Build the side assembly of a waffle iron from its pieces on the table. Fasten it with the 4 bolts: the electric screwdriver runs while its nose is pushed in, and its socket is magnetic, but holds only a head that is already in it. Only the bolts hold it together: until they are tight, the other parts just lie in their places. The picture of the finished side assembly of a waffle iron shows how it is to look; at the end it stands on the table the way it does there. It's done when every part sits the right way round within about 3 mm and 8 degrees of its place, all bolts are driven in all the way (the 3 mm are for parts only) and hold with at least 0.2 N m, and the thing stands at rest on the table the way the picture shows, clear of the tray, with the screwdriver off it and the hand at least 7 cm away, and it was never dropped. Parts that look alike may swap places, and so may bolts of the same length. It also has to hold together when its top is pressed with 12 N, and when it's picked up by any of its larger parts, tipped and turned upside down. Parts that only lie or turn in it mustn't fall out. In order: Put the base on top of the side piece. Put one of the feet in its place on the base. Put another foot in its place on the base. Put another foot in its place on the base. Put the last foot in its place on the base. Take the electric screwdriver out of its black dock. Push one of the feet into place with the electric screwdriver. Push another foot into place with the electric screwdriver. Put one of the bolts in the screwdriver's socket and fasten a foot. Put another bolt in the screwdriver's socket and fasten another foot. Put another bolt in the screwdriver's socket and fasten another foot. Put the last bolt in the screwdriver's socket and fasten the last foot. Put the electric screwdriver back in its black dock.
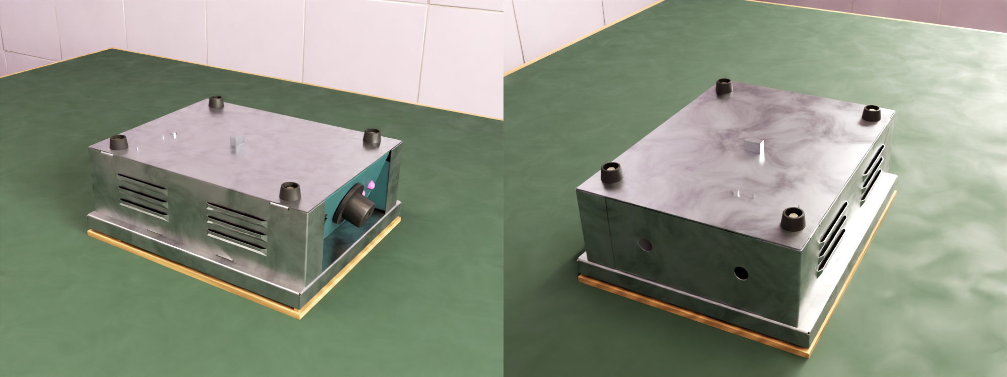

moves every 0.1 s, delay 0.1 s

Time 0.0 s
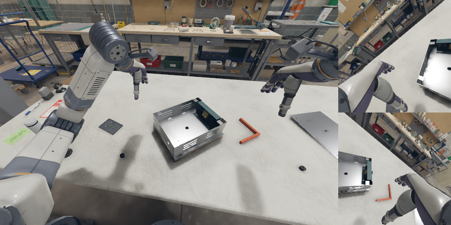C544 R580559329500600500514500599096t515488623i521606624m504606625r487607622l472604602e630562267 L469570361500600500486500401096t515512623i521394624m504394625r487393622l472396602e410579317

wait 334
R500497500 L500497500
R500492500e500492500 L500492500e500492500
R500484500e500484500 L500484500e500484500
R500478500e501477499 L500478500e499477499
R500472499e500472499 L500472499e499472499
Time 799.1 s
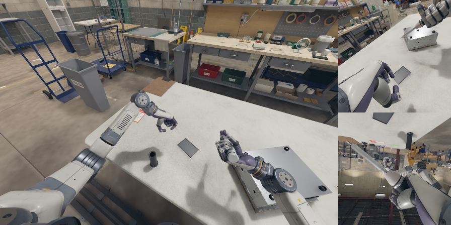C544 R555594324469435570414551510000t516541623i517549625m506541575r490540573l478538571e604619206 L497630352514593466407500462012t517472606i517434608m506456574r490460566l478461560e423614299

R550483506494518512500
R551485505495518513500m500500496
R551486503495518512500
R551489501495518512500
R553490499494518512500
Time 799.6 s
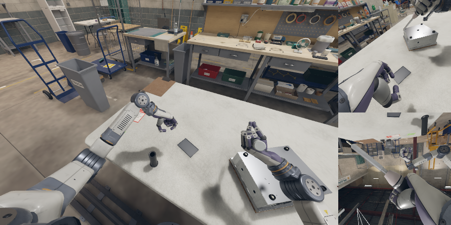C544 R581586327505440580412535532000t516541623i517549625m506541575r490540573l478538571e603617199 L497630352514593466407500462012t517472606i517434608m506456574r490460566l478461560e423614299

R553492497494517512500
R554493496494517512500
R553496494495517512500
R553497493495518512500
R552499490494518512500
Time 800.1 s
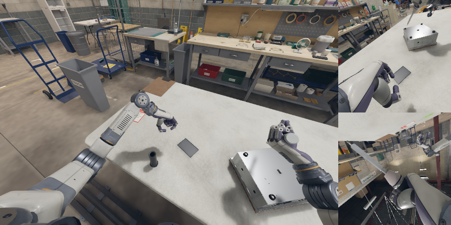C544 R609584325538451578418522553000t516541623i517549625m506541575r490540573l478538571e604613193 L497630352514593466407500462012t517472606i517434608m506456574r490460566l478461560e423614299

R552501488494517511500
R552503485494517512500
R552505484494518512500
R550506482494518512500
R550508479494518512500
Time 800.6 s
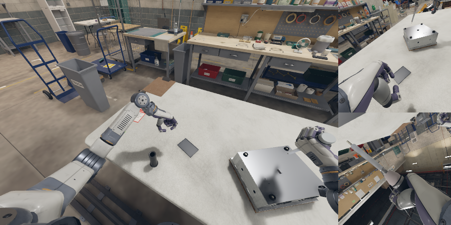C544 R635586319567469567433513573000t516541623i517549625m506541575r490540573l478538571e609605187 L497630352514593466407500462012t517472606i517434608m506456574r490460566l478461560e423614299

R548509476495517512500
R546510475495517512500
R544512473494517512500
R543514472494517512500
R539515472494516511500
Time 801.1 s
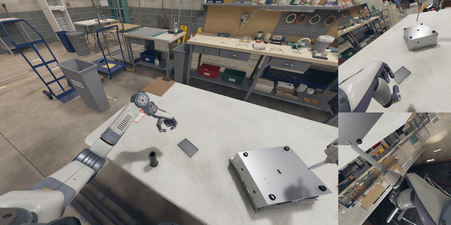C544 R659592306588489547454510588000t516541623i517549625m506541575r490540573l478538571e612596182 L497630352514593466407500462012t517472606i517434608m506456574r490460566l478461560e423614299

R533515474495515510500
R524515479496512508500
R515515485498508506500
R508510491499504503500
R503505496499502502500
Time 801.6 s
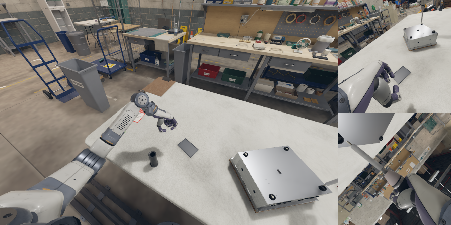C544 R672600295596504529471510595000t516541623i517549625m506541575r490540573l478538571e612594179 L497630352514593466407500462012t517472606i517434608m506456574r490460566l478461560e423614299

Rt507532483
hold
hold
hold
R500499500499500502500
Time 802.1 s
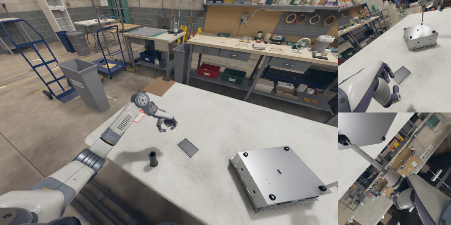C544 R673601294596504528472511595000t516541623i517549625m506541575r490540573l478538571e612593179 L497630352514593466407500462012t517472606i517434608m506456574r490460566l478461560e423614299

hold
R500499500500500501500
R499499500
hold
hold
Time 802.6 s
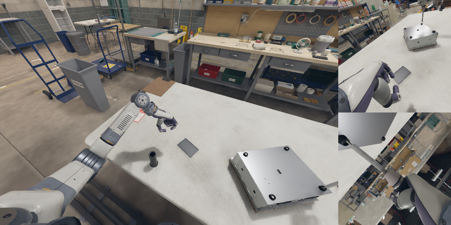C544 R673601294596505528472510595000t516541623i517549625m506541575r490540573l478538571e613593179 L497630352514593466407500462012t517472606i517434608m506456574r490460566l478461560e423614299

hold
hold
hold
hold
hold
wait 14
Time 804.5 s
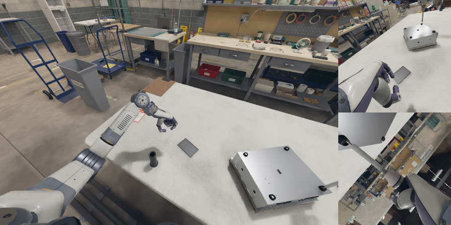C544 R673601294596505528472510595000t516541623i517549625m506541575r490540573l478538571e613593179 L497630352514593466407500462012t517472606i517434608m506456574r490460566l478461560e423614299

Ri507469482
hold
hold
Ri507468481
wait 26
R501499500
R503499500
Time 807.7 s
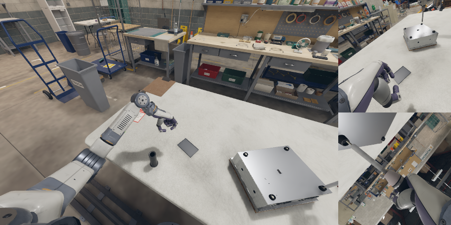C544 R673601294596505528472510595000t516541623i517549625m506541575r490540573l478538571e613593179 L497630352514593466407500462012t517472606i517434608m506456574r490460566l478461560e423614299

R505499501
R504500501
R502501501
R500503500
R499503500t506531484
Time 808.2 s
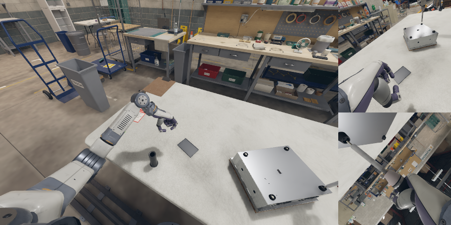C544 R674602295596505528472510595000t516541623i517549625m506541575r490540573l478538571e613593180 L497630352514593466407500462012t517472606i517434608m506456574r490460566l478461560e423614299

R499503500
R500502500
R500502500
R500501500
R499501500t507531484
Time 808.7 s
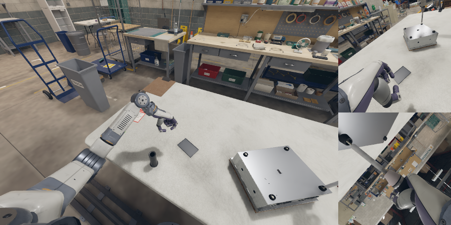C544 R674603295596505528472510595000t515541623i517549625m506541575r490540573l478538571e613594180 L497630352514593466407500462012t517472606i517434608m506456574r490460566l478461560e423614299

R499502500
R499502500
R500502500
R500499500
hold
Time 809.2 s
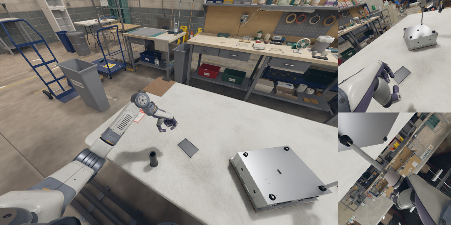C544 R675603295596506528472511595000t515541623i517549625m506541575r490540573l478538570e613594181 L497630352514593466407500462012t517472606i517434608m506456574r490460566l478461560e423614299

hold
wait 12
Rt508531483
hold
R499498499
Rt507531484
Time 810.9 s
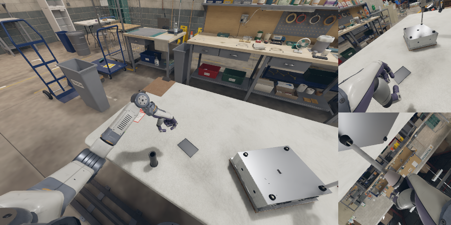C544 R674603295596505528472510595000t516541623i517549625m506541575r490540573l478538571e612594180 L497630352514593466407500462012t517472606i517434608m506456574r490460566l478461560e423614299

R499498499
hold
hold
R500501500
hold
R499502499
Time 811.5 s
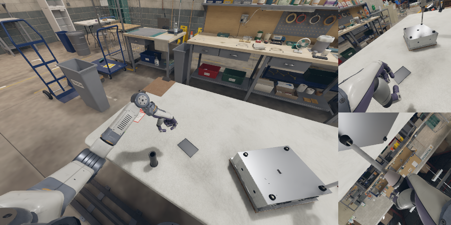C544 R674603295596505528472510595000t516541623i517549625m506541575r490540573l478538571e612594180 L497630352514593466407500462012t517472606i517434608m506456574r490460566l478461560e423614299

R499502499
hold
R500502500
R500502500
R500503500
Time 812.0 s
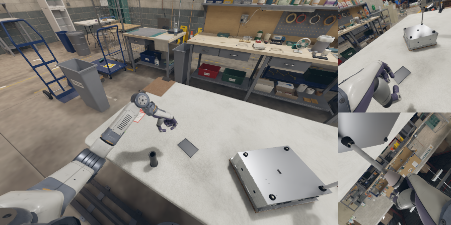C544 R674605295596505528472510595000t516541623i517549625m506541575r490540573l478538571e612595180 L497630352514593466407500462012t517472606i517434608m506456574r490460566l478461560e423614299

R500502500
R500502500
R499502500
R499502500
R500499500
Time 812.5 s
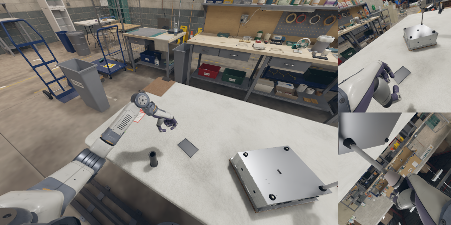C544 R674606295596505528472510595000t516541623i517549625m506541575r490540573l478538570e611596181 L497630352514593466407500462012t517472606i517434608m506456574r490460566l478461560e423614299

hold
hold
hold
hold
hold
hold
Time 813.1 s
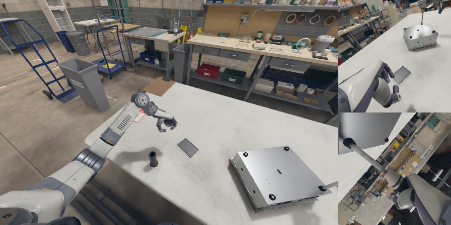C544 R674605295596505528472510595000t516541623i517549625m506541575r490540573l478538571e611596180 L497630352514593466407500462012t517472606i517434608m506456574r490460566l478461560e423614299

hold
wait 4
R499502500
R500505500
R501508500
R502509500
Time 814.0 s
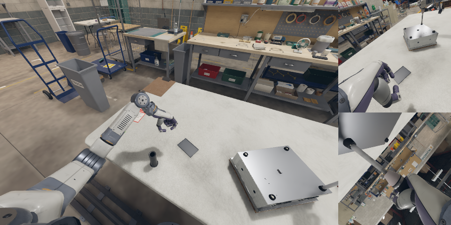C544 R675606295596505528472510595000t516541623i517549625m506541575r490540573l478538571e611597181 L497630352514593466407500462012t517472606i517434608m506456574r490460566l478461560e423614299

R501506500
R501504500
hold
R502504499
hold
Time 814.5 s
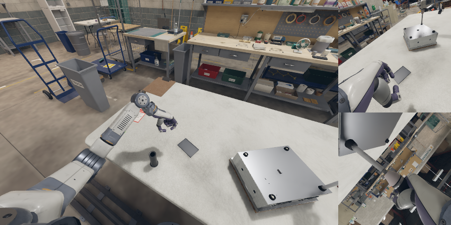C544 R675607295596506528471510595000t516541623i517549625m506541575r490540573l478538571e612596181 L497630352514593466407500462012t517472606i517434608m506456574r490460566l478461560e423614299

R502504500
hold
R501504501
R500504500
R499504500
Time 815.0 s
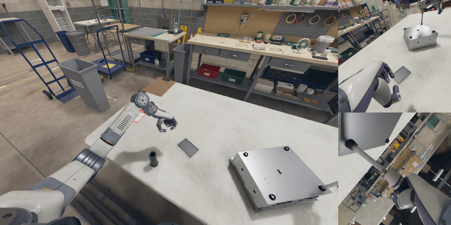C544 R675607295596507528471510595000t516541623i517549625m506541575r490540573l478538571e612596181 L497630352514593466407500462012t517472606i517434608m506456574r490460566l478461560e423614299

hold
hold
R500504499
R500504498
R501504498
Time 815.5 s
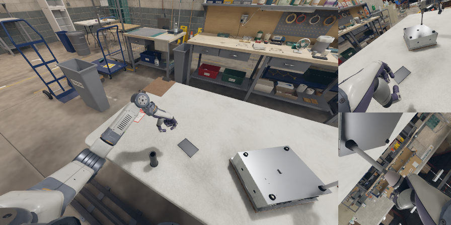C544 R675607295596506528471511595000t516541623i517549625m506541575r490540573l478538570e612596181 L497630352514593466407500462012t517472606i517434608m506456574r490460566l478461560e423614299

hold
R502504499
R502504500
hold
R501504501
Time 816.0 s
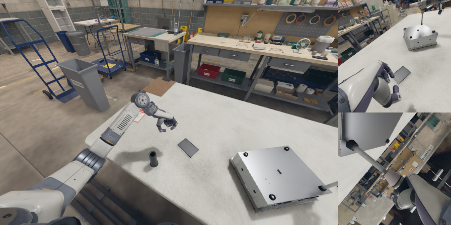C544 R675607295596507528472510595000t516541623i517549625m506541575r490540573l478538571e612597181 L497630352514593466407500462012t517472606i517434608m506456574r490460566l478461560e423614299

R500504501
hold
R499504500
R499504499
hold
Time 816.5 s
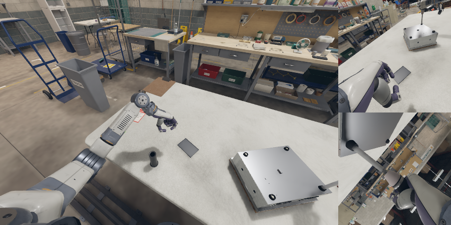C544 R675607295596507528471511595000t516541623i517549625m506541575r490540573l478538571e612597181 L497630352514593466407500462012t517472606i517434608m506456574r490460566l478461560e423614299

R501504499
hold
hold
hold
R501505500
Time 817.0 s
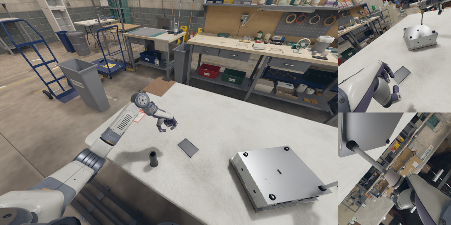C544 R675608295596506528471511595000t516541623i517549625m506541575r490540573l478538571e612597181 L497630352514593466407500462012t517472606i517434608m506456574r490460566l478461560e423614299

hold
hold
hold
hold
hold
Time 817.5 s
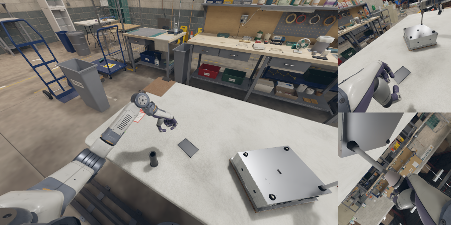C544 R675608295596507528471511595000t516541623i517549625m506541575r490540573l478538571e612597181 L497630352514593466407500462012t517472606i517434608m506456574r490460566l478461560e423614299

hold
hold
R501504499
R501505499
hold
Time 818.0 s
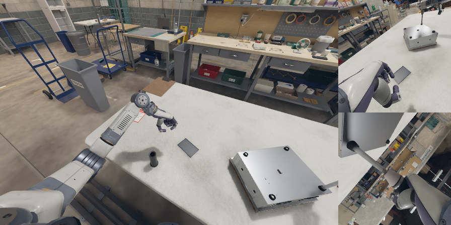C544 R675608295596506529471510595000t516541623i517549625m506541575r490540573l478538571e611597181 L497630352514593466407500462012t517472606i517434608m506456574r490460566l478461560e423614299

hold
hold
hold
hold
hold
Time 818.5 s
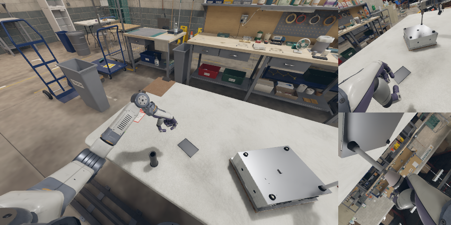C544 R675608295596507528471510595000t516541623i517549625m506541575r490540573l478538571e611597181 L497630352514593466407500462012t517472606i517434608m506456574r490460566l478461560e423614299

hold
hold
Re485521504
hold
hold
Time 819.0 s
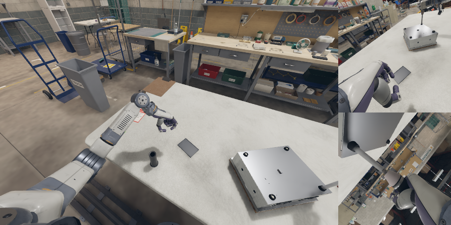C544 R675608295596507528471510595000t516541623i517549625m506541575r490540573l478538571e609601182 L497630352514593466407500462012t517472606i517434608m506456574r490460566l478461560e423614299

hold
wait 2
R501502500
R501497500
R501491500
R500484500
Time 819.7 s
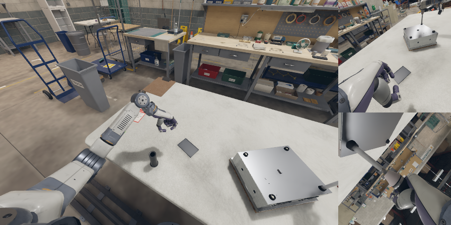C544 R675607295596507528472511595000t516541623i517549625m506541575r490540573l478538571e609600182 L497630352514593466407500462012t517472606i517434608m506456574r490460566l478461560e423614299

R500476500
R499476499
R499482499
R499486500
R500491501
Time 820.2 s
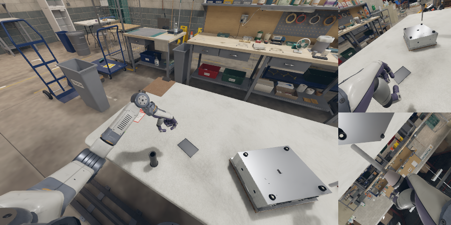C544 R675598295596505528472510595000t516541623i517549625m506541575r490540573l478538571e613595181 L497630352514593466407500462012t517472606i517434608m506456574r490460566l478461560e423614299

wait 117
Rt506532483i507469481
hold
hold
hold
hold
hold
hold
hold
hold
hold
hold
hold
Rt508532483
hold
hold
hold
hold
hold
hold
hold
hold
hold
hold
hold
hold
hold
hold
hold
hold
hold
hold
R499493500
R500484500
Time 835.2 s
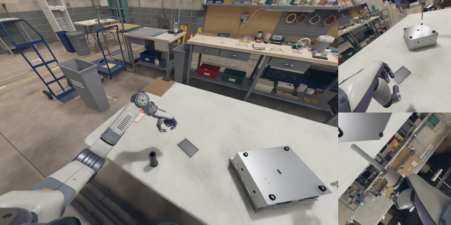C544 R675597295596505528472510595000t516541623i517549625m506541575r490540573l478538571e613594181 L497630352514593466407500462012t517472606i517434608m506456574r490460566l478461560e423614299

R500474500
R500469499
R499470499e508485499
R499475500e504495502
R500484500
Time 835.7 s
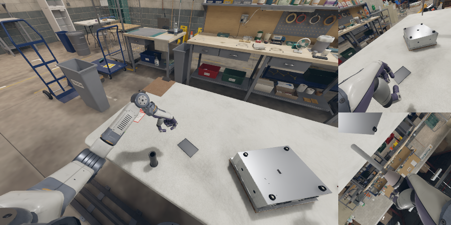C544 R675585295596505528472511595000t516541623i517549625m506541575r490540573l478538571e617587180 L497630352514593466407500462012t517472606i517434608m506456574r490460566l478461560e423614299

hold
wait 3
R499499500
hold
hold
hold
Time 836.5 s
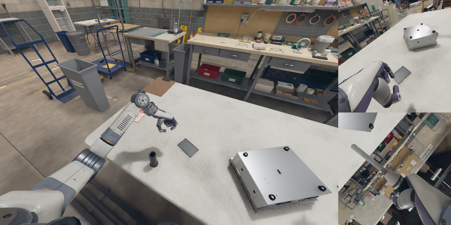C544 R675582295596505528472510595000t516541623i517549625m506541575r490540573l478538571e617587181 L497630352514593466407500462012t517472606i517434608m506456574r490460566l478461560e423614299

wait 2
B501502500
B502506500
B504512500
B507518500
B509523500
B510528500
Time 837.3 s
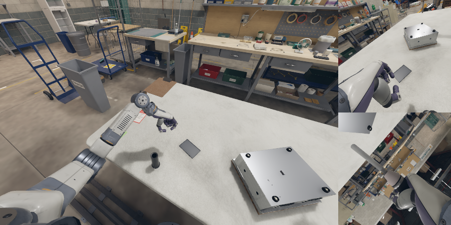C544 R675582295596505528472510595000t516541623i517549625m506541575r490540573l478538571e616587182 L497630352514593466407500462012t517472606i517434608m506456574r490460566l478461560e421614300

B512533500
B515538500
B516543500
B517548500
B519551500
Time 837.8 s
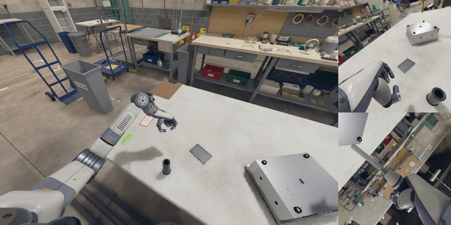C544 R675582295596505528472510595000t516541623i517549625m506541575r490540573l478538571e614587182 L497630352514593466407500462012t517472606i517434608m506456574r490460566l478461560e420614300

B521555501
B522558501
B523562500
B524565500
B525567500
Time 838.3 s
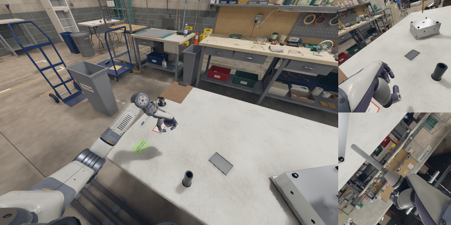C544 R675582295596505528472510595000t516541623i517549625m506541575r490540573l478538571e613587182 L497630352514593466407500462012t517472606i517434608m506456574r490460566l478461560e419614301

B526568500
B526570500
B527571500
B527572500
B527573500
